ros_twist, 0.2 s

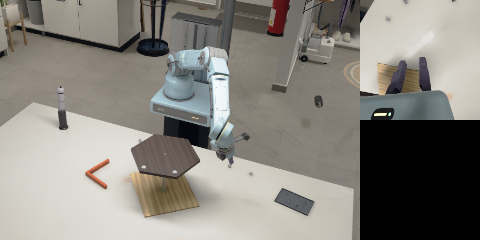R 530 400 201, -34 20 -92, 50 87 1, 28. Base. Camera 1853 623 1266, -79 -27 -56, -36 93 6

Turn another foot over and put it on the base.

twist: {linear: {x: -0.168, y: 0.063, z: -0.144}, angular: {x: 0.19, y: 0.34, z: -0.51}}
gripper: {position: 0.028}
cmd_vel: {linear: {x: 0.000, y: 0.000}, angular: {z: 0.00}}
